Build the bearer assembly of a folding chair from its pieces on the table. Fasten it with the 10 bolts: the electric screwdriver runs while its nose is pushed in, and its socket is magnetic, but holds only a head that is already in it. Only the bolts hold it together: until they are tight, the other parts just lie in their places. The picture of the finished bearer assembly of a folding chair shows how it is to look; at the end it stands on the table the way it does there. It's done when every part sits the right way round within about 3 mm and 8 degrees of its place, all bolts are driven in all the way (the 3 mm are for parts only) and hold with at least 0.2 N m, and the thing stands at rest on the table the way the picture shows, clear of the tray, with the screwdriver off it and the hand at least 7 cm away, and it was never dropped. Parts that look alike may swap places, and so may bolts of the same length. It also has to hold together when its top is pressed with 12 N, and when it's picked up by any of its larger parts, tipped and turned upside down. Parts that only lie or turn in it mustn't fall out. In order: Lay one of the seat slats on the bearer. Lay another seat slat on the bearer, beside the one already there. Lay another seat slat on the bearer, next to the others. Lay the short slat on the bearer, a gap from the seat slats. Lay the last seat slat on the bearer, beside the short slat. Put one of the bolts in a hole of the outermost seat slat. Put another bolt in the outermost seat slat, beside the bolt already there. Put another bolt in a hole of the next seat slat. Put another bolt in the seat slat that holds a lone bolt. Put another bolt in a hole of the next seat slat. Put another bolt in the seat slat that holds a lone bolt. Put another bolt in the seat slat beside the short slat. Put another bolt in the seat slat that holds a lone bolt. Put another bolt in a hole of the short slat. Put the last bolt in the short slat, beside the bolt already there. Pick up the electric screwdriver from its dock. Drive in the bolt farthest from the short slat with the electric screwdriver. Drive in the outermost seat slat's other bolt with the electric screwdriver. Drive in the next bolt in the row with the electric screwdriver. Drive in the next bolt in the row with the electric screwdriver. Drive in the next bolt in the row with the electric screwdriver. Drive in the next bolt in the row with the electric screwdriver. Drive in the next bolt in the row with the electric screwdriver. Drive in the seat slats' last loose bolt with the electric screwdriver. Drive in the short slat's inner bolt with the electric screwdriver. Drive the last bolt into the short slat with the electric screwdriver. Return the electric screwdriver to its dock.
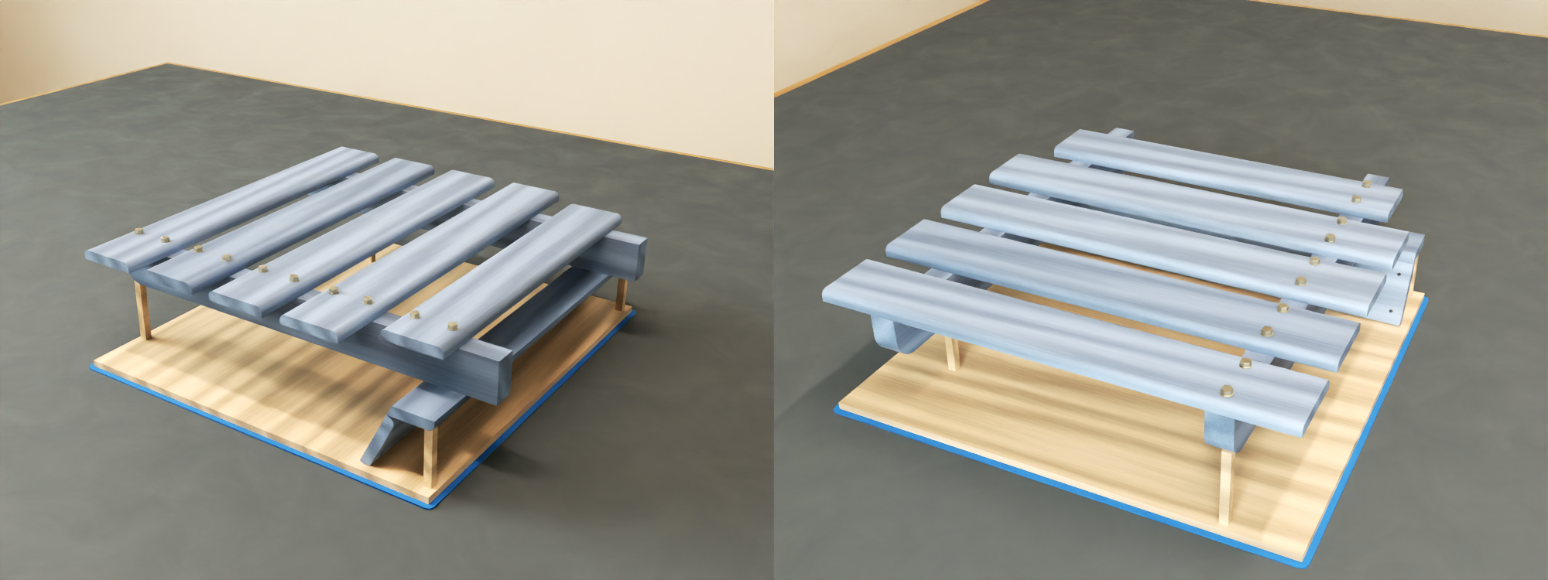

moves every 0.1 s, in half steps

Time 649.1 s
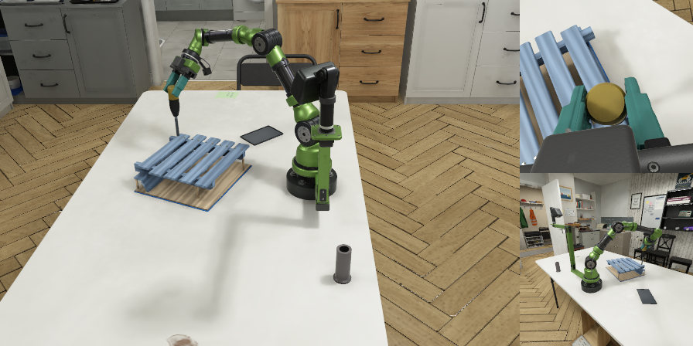C532 R413680677451570449428500569036e499629656

hold
hold
hold
hold
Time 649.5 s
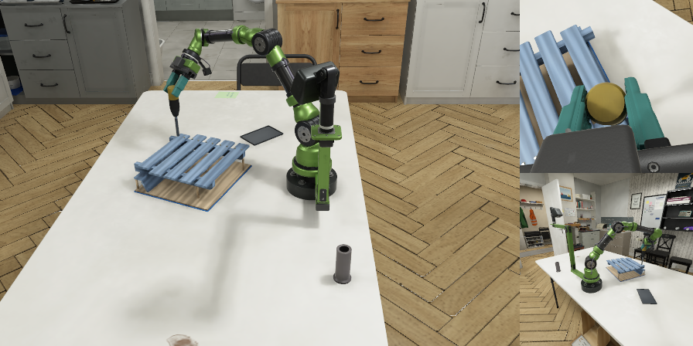C532 R413680677451570449428500569036e499629656

hold
hold
hold
hold
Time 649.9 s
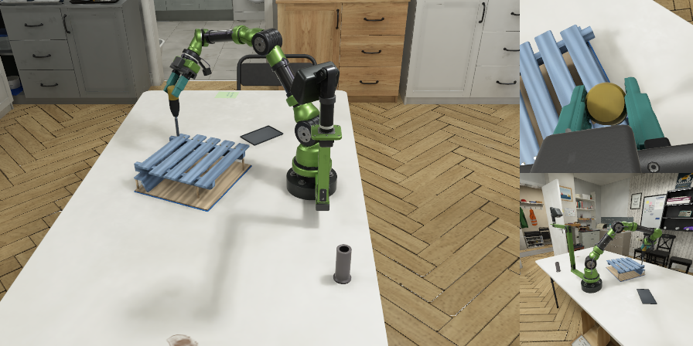C532 R413680677451570449428500569036e499629656

R500514502
hold
hold
hold
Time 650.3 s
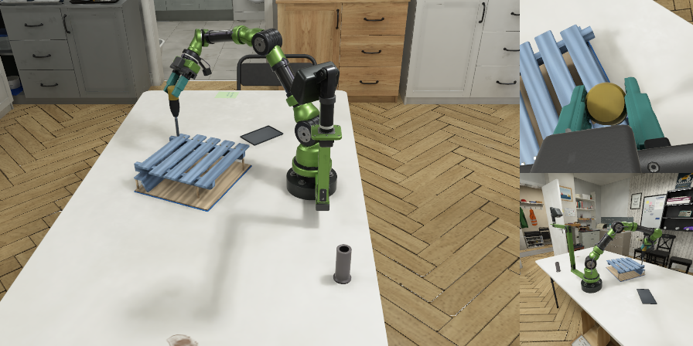C532 R413680677451570449428500569036e499629656

hold
hold
R500514500
hold
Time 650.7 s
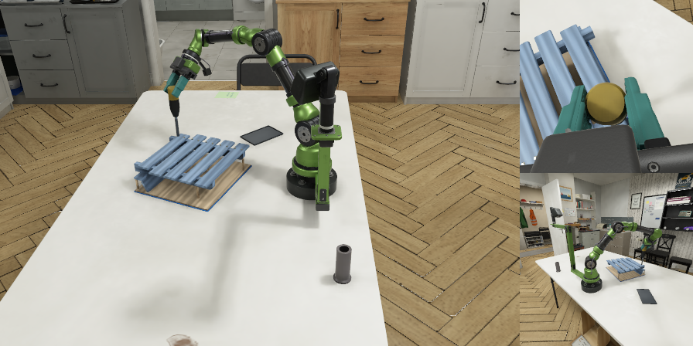C532 R413680677451570449428500569036e499629656

hold
hold
hold
hold
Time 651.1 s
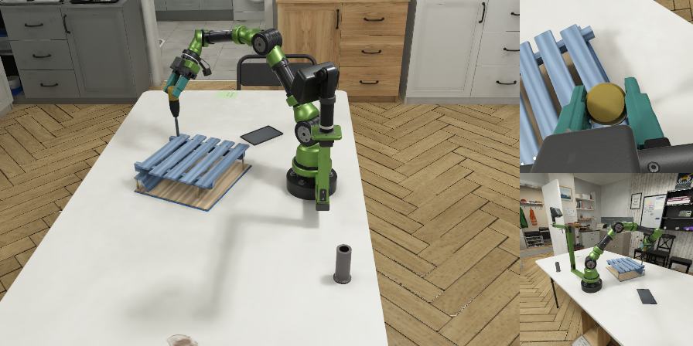C532 R413680677451570449428500569036e499629656

hold
hold
R500514502
hold
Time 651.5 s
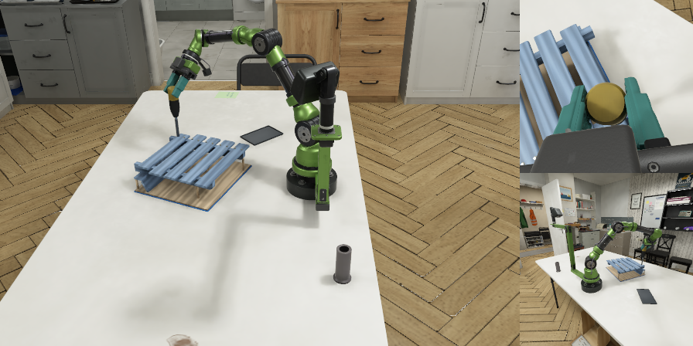C532 R413681677451570449428500569036e499629656

hold
hold
hold
hold
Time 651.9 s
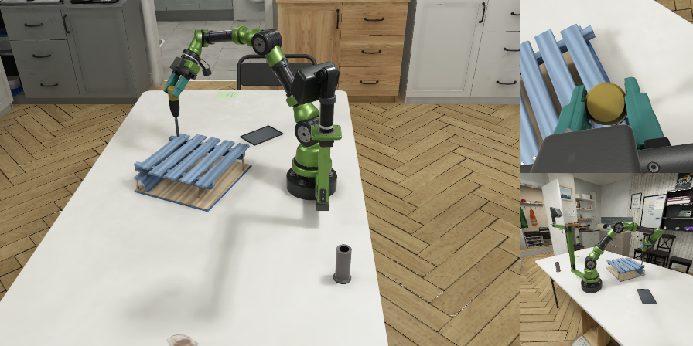C532 R413681677451570448428500569036e499630656

hold
hold
hold
hold
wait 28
